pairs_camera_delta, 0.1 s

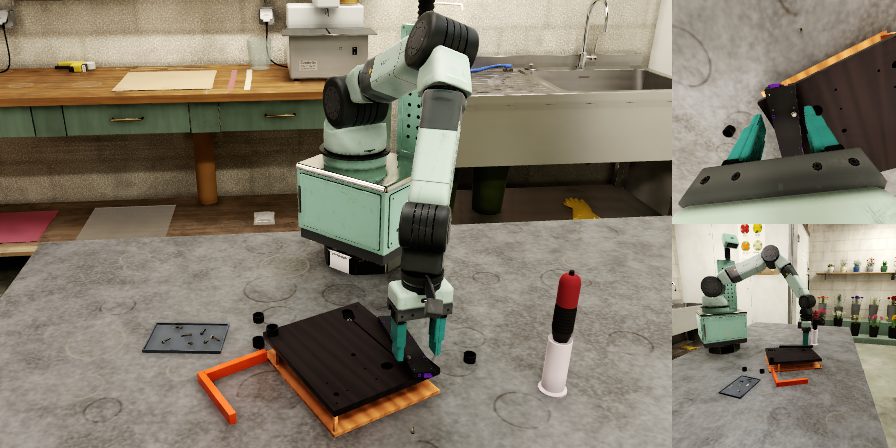R 135 208 1087, -1 91 42, -96 11 -25, 55. Camera 712, 0 -92 -40

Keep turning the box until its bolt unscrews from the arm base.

position x=-1 y=+8 z=+3 rotation rx=-0.3 ry=+0.9 rz=-0.2 grip=-2
